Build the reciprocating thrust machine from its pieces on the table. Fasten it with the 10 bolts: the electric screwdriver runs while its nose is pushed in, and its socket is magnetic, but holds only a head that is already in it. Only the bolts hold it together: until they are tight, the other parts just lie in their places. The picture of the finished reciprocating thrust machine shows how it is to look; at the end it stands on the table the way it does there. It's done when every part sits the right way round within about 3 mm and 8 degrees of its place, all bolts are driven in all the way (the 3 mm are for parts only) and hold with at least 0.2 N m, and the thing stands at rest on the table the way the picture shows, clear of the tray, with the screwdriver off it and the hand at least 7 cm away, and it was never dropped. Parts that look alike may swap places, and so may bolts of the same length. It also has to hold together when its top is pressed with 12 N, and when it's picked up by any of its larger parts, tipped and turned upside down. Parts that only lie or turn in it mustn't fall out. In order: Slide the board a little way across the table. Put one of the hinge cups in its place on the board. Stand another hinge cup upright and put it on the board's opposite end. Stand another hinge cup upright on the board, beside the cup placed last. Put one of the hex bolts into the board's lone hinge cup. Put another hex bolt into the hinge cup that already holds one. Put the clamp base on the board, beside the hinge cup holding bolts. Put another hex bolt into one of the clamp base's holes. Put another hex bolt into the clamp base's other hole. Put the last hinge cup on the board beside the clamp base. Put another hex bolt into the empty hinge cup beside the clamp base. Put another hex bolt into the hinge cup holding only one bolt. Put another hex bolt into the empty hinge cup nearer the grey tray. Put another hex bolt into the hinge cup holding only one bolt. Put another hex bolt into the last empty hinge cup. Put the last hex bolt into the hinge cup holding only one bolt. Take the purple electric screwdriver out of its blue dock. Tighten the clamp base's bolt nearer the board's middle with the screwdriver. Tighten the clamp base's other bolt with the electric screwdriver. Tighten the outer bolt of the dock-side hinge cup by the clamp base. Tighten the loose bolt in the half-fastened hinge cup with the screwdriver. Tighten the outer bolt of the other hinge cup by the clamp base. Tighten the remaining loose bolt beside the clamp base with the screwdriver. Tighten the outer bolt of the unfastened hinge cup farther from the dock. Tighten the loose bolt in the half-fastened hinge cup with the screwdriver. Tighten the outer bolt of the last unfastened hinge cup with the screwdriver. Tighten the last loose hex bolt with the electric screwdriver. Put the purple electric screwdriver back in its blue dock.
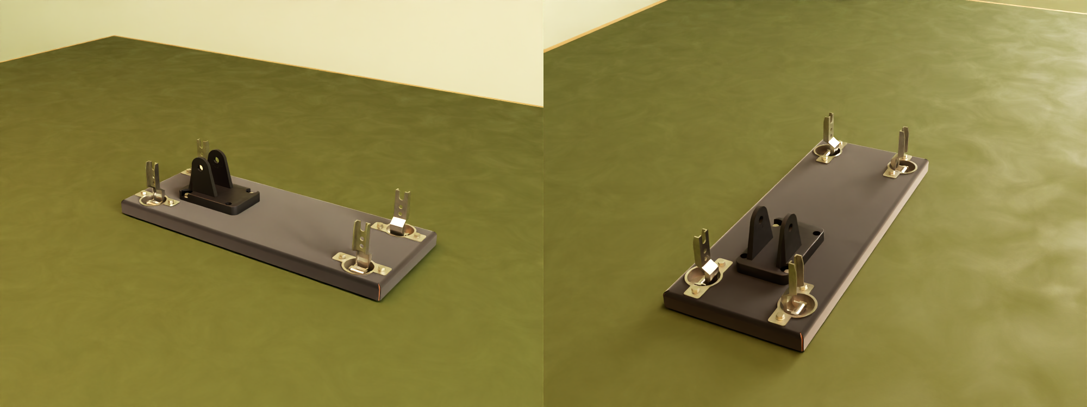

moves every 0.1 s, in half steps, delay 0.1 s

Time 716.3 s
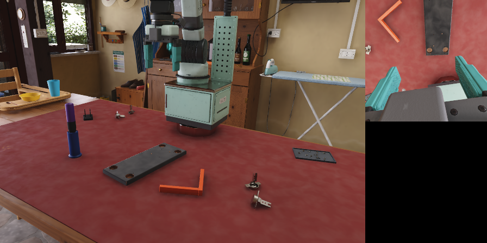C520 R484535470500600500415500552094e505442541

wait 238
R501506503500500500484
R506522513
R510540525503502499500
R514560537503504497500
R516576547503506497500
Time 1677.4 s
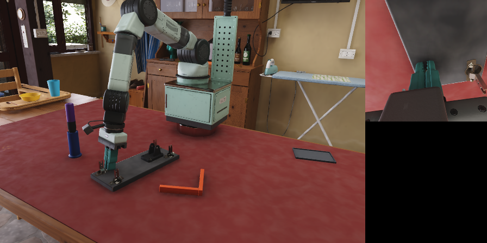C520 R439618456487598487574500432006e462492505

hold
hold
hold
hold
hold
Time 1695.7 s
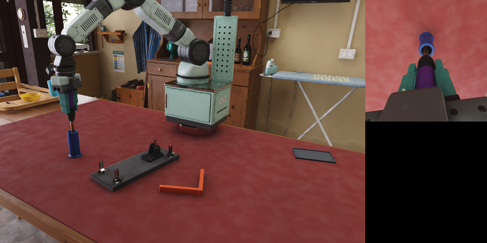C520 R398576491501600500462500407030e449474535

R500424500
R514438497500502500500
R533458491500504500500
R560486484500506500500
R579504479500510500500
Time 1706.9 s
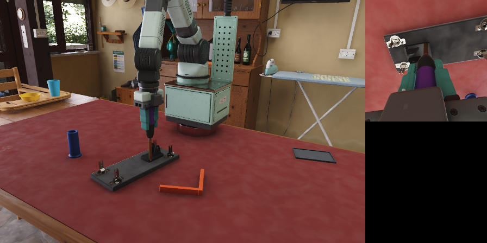C520 R473587472501600500434500425030e485460516

hold
hold
hold
hold
hold
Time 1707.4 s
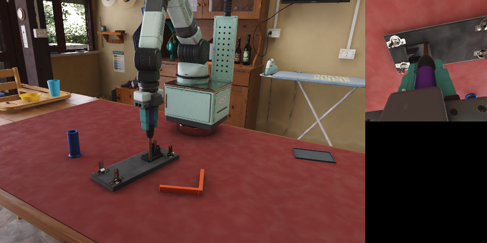C520 R473587472501600500434500425030e485460516

hold
hold
hold
R500500500
R500498500
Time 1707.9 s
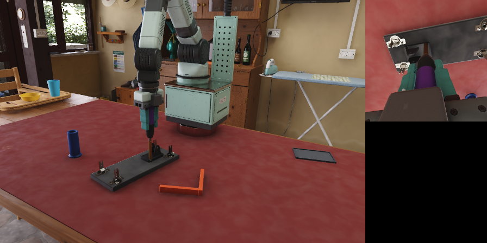C520 R473587472501600500434500425030e485460516

hold
hold
hold
hold
hold
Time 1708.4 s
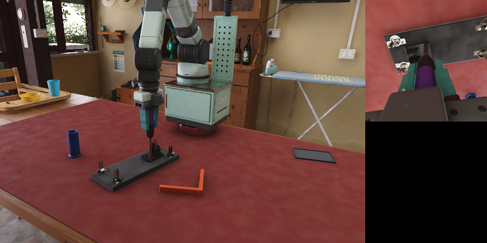C520 R473587472500600500434500425030e485460516

R500498500502500501500
R500500500
R500502500
R497504501
hold
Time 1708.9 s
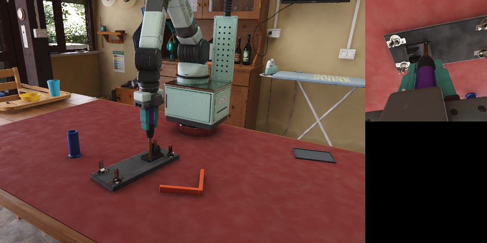C520 R473587472500600501434501425030e485461516

hold
hold
hold
hold
hold
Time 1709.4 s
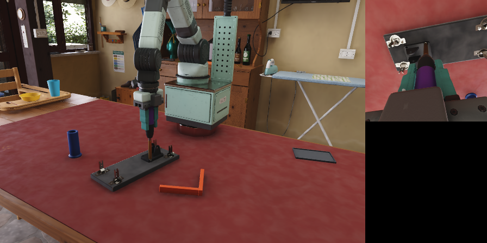C520 R472587472500600501434501425030e485461516

hold
hold
hold
hold
hold
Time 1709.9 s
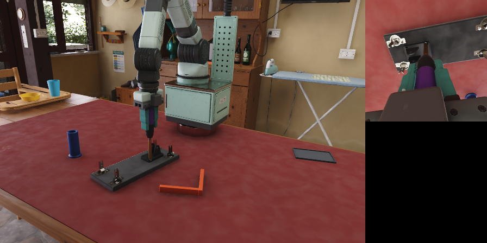C520 R472587472500600501434501425030e485461516

hold
hold
hold
hold
hold
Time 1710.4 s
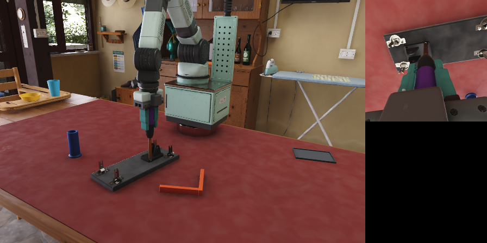C520 R472587472500600501434501425030e485461516

hold
hold
hold
hold
hold
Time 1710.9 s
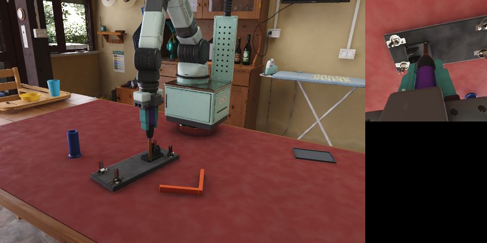C520 R472587472500600501434501425030e485461516

hold
hold
hold
hold
hold
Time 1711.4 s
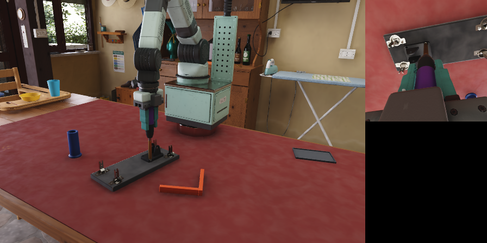C520 R472587472500600501434501425030e485461516

hold
R500504500
R500506500
hold
hold
